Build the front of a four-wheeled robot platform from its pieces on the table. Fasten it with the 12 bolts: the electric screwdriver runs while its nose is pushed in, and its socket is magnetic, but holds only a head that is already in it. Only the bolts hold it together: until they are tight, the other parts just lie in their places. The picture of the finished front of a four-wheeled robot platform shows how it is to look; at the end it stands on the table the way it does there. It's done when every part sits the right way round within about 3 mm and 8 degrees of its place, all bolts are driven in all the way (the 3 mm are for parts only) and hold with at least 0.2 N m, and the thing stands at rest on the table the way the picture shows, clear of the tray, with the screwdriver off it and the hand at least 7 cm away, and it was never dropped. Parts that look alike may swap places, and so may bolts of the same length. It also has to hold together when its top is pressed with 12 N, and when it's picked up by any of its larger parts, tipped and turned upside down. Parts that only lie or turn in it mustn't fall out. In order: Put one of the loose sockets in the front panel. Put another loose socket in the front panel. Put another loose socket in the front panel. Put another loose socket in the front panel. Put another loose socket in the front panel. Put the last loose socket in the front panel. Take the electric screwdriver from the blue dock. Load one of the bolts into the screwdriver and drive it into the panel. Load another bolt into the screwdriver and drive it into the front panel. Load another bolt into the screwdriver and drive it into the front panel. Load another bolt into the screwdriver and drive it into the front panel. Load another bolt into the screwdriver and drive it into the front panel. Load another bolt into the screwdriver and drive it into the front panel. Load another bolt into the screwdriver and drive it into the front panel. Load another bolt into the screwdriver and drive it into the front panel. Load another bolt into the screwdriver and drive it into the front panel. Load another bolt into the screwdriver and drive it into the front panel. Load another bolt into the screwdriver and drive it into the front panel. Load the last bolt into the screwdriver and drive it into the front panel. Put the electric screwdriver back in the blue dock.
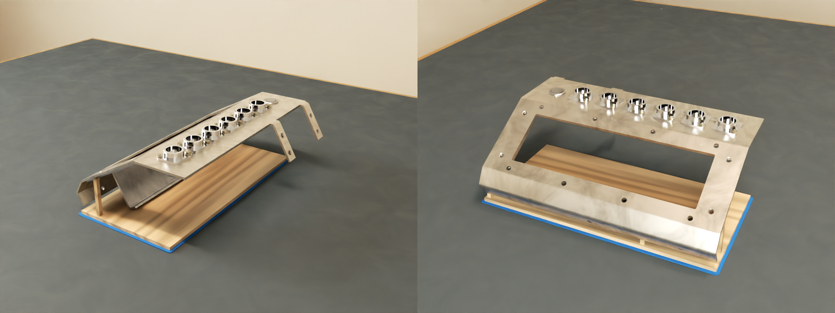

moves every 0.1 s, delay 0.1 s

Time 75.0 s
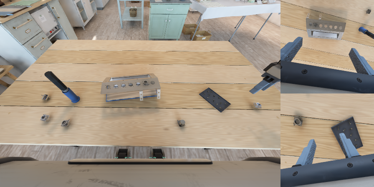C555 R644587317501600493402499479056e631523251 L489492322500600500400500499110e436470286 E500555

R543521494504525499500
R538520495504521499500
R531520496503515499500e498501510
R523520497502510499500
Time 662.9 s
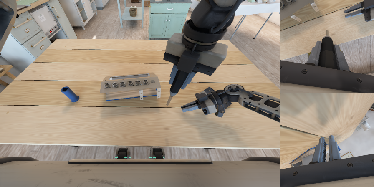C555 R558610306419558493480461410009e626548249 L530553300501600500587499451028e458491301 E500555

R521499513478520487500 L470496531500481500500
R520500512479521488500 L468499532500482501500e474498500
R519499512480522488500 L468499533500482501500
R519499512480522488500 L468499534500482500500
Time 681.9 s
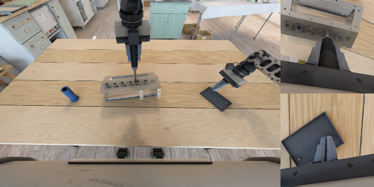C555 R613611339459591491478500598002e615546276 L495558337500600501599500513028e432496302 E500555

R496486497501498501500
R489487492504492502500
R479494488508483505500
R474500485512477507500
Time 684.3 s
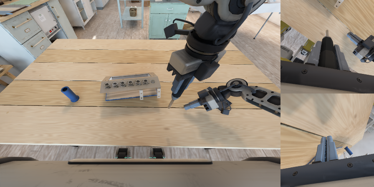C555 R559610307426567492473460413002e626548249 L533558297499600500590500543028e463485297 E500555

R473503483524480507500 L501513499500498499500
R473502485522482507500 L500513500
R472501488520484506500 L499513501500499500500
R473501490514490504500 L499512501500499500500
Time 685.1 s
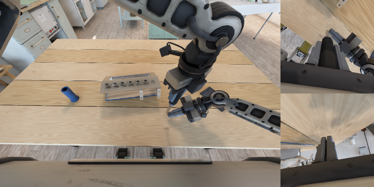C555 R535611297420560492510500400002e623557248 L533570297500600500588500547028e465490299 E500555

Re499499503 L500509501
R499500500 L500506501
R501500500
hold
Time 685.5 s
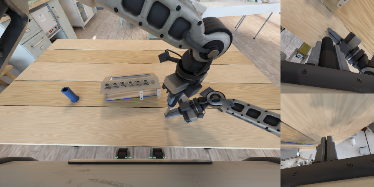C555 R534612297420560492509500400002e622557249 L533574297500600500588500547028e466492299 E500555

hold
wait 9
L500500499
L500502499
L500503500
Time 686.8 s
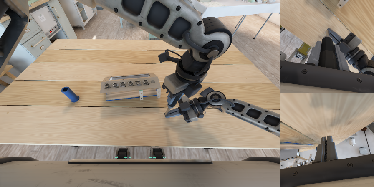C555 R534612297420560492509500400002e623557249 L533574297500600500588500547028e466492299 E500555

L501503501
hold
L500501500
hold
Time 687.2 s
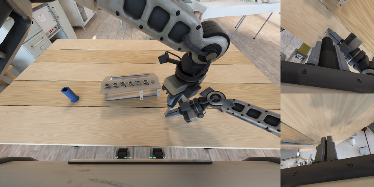C555 R534612297420560492509500400002e623557249 L533575297500600500588500547028e466493299 E500555

L499500499
hold
L501500500
hold
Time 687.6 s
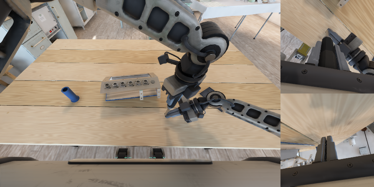C555 R534612297420560492509500400002e623557249 L533575297500600501588499547028e466492299 E500555

L500500501
L499500500500500500500
hold
hold
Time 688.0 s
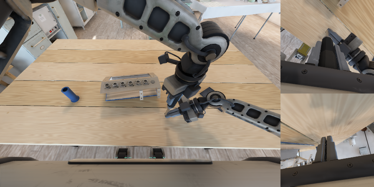C555 R534612297420560492509500400002e623557249 L533575297500600500588500547028e466493299 E500555

R500499500 L500500501
hold
hold
hold
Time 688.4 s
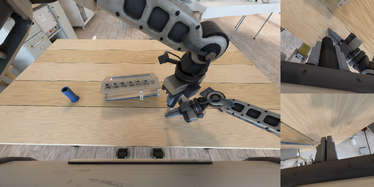C555 R534612297420560492509500400002e623557249 L533575297500600500588500547028e466493300 E500555

hold
L500499500
L500498500
L500499499
hold
L500501499
L501501500
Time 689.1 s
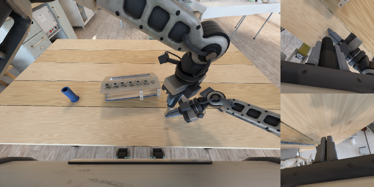C555 R534612297420560492510500400002e623557249 L533575297500600500588500547028e466492299 E500555

hold
L499500500
L499500500
hold
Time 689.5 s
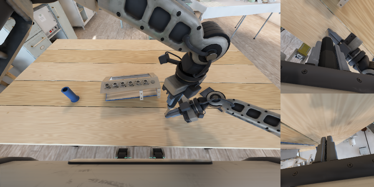C555 R534612297420560492509499400002e622557249 L533575297500600500588500547028e467493299 E500555

L500501500
hold
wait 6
L500500500
L500497500
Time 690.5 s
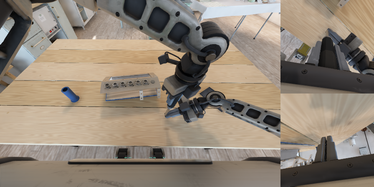C555 R534612297420560492509500400002e622557249 L533575297500600500588500547028e466493299 E500555

hold
L501499499
L501500500
hold
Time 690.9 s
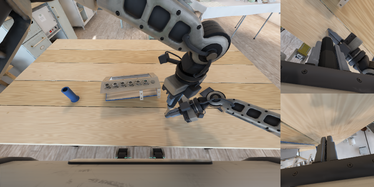C555 R534612297420560492510500400002e623557249 L533575297500600501588500547028e467492299 E500555

L500500501
hold
L499500500
L499500499
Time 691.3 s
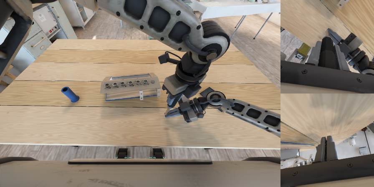C555 R534612297420560492509500400002e623557249 L533575297500600500588500547028e466493299 E500555

hold
L500500500
hold
hold
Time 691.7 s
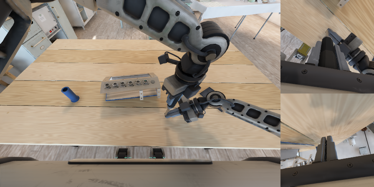C555 R534612297420560492509500400002e623557249 L533575297500600500588500547028e466493299 E500555

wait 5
L500498500
L500498499
hold
hold
L501500500
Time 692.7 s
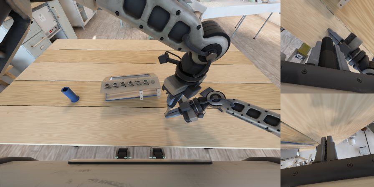C555 R534612297420560492510500400002e623557249 L533575297500600500588500547028e466492299 E500555

L501500501
L500500501
L499500500
hold
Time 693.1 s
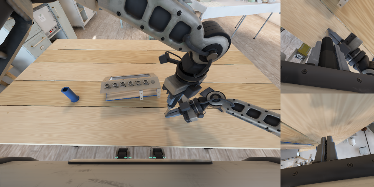C555 R534612297420560492509500400002e623557249 L533575297500600500588500547028e466493299 E500555

hold
hold
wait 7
L500499500500505500500
L501498500500511500500
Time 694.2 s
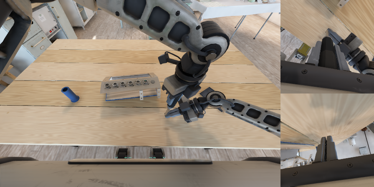C555 R534612297420560492509500400002e623557249 L533575297500600500588500547028e466493299 E500555

L501499500500515500500
L500500499500515500500
L499500499500515500500
L499500499500515500500
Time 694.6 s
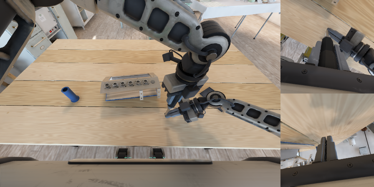C555 R534612297420560492509500400002e623557249 L533575297500600500596500527028e466494300 E500555

L500500500499515500500
L500500500499515500500
L500500500500515500500
L500500499500515500500
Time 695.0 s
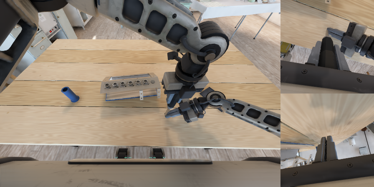C555 R534612297420560492510499400002e623557249 L533575297500600500600500505028e465495301 E500555

L500499500500515500500
L500499500499515500500
L500499500499515500500
L500499499500514500500
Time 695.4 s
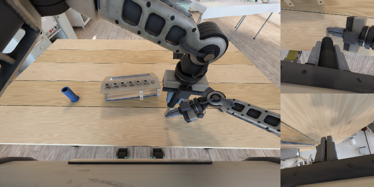C555 R534612297420560492509500400001e623557249 L533575297501600500598500482028e465497302 E500555

L500499499500509500500
hold
hold
hold
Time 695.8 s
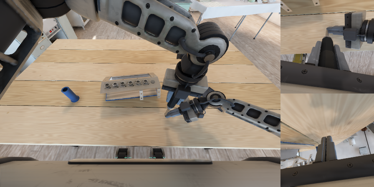C555 R534612297420560492510500400001e623557249 L533575297500600500596500471028e464498302 E500555

hold
hold
hold
hold
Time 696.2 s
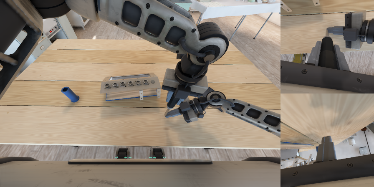C555 R534612297420560492510500400000e623557249 L533575297500600501596500472028e464498302 E500555

L500499500499500500500
hold
L500499499500504500500
L501498498500512500500
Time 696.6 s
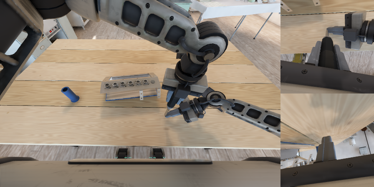C555 R534612297420560492509500400000e623557248 L533575297500600500596500471028e464498302 E500555

L501497499500517500500
L501497499499519500500
L500498500499519500500
L500498500499519499500
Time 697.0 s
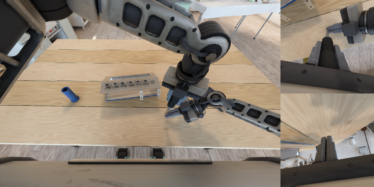C555 R534611297420560492510500400002e623557249 L533575297500600500584500445028e464499303 E500555

L500498500499514499500
L500498500499506500500
hold
hold
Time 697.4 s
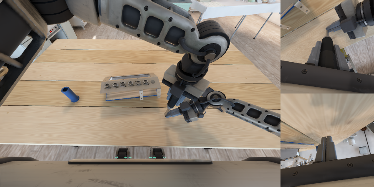C555 R534611297420560492510500400001e623557249 L533575297500600500576500435028e464500303 E500555

hold
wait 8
R500501500501500499514
R500501500501500499512
R499501500500500500500
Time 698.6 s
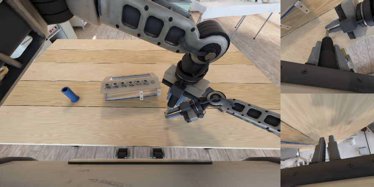C555 R534612297420560493510500400014e623557249 L533575297500600500576499435028e464500303 E500555

hold
R504500500 L500498500
R514500501 L500494500
R524500504500500499494 L501489500501498500500
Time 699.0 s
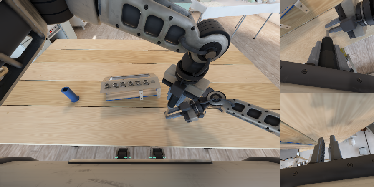C555 R535612297420560492510500400014e623557248 L533574297500600499576499435028e464500303 E500555

R533499508501500498500 L500484500501496500500
R539498513502499496500 L499478500500494500500
R543498521505497491500 L500472500500492500500
R545497527507495486500 L500467502500490500500
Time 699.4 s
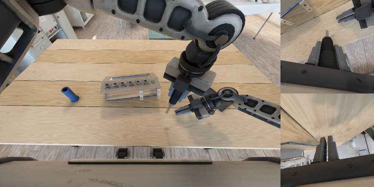C555 R550611301423564493511502401005e626551247 L533567297500600500581500441028e463497302 E500555

R547496530508494482500 L497465504500487500500
R547496530509493480500 L492467509500484500500
R547496531509491478500 L486476516500483500500
R548496531508490477500 L480486522500483500500
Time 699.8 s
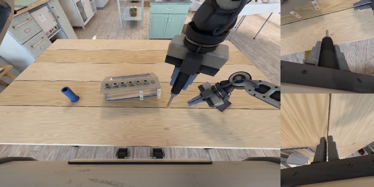C555 R572609316447585496525511404005e626547252 L530552301500600500592500461028e458489300 E500555

R549496532507490477500 L475495527500483500500
R550496532507490477500 L473499529500483500500
R549496532506490477500 L472500531500483500500
R548495532505490478500 L472500533500484500500
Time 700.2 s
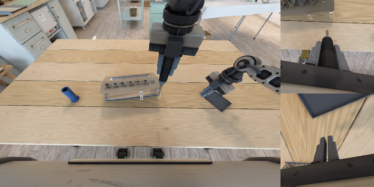C555 R591608328474597499540510409005e624547258 L520551311500600500599500483028e450489300 E500555

R546494532503491481500 L471501533500485501500
R542497529502493484500 L473501531500486501500
R533504522502495488500 L476501528500488500500
R522511515502496492500 L480501524500491500500
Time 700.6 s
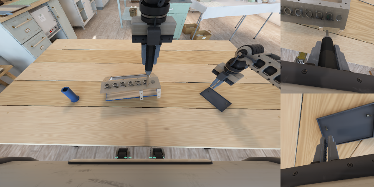C555 R611606341501600502552501415005e620547269 L507552326500600500600500507028e440491301 E500555

R510517508501498496500 L484501518500494500500
R502516503 L490503512501496500500
R500509500 L495506506e498500499
L498507502
